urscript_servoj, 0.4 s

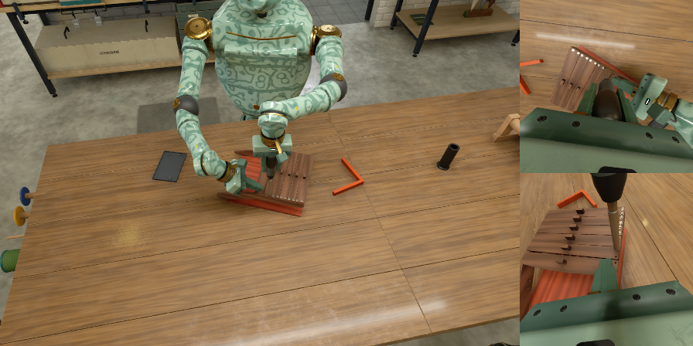R joints 76 5 -51 47 -114 93 -101, 619 39 91, -13 76 -64, 99 17 0, 0. L joints 105 7 -75 51 129 -130 -80, 637 81 222, 0 -1 -100, 17 -99 1, 34. Torso joints 229. Base. Camera 1370 120 1068, -64 -6 -77, -10 99 0
servoj([1.3256, 0.0891, -0.8851, 0.8251, -1.9928, 1.6165, -1.7541]) # right
rq_move(255) # right
servoj([1.8393, 0.1291, -1.3093, 0.8971, 2.2576, -2.2674, -1.3945]) # left
rq_move(176) # left
set_torso([0.229])
set_base([0.000, 0.000, 0.0000])

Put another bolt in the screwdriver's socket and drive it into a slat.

servoj([1.3266, 0.0864, -0.8864, 0.8185, -1.9939, 1.6156, -1.7571]) # right
rq_move(246) # right
servoj([1.8290, 0.1232, -1.3109, 0.8913, 2.2423, -2.2601, -1.4017]) # left
rq_move(255) # left
set_base([0.000, 0.000, 0.0003])
